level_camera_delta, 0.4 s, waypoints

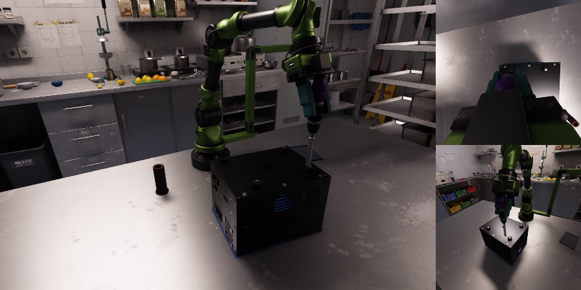R 219 169 539, 18 91 -37, -90 0 -43, 35. Camera 524, -1 42 91, 100 3 0

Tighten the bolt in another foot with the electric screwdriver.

R520500494500500500466
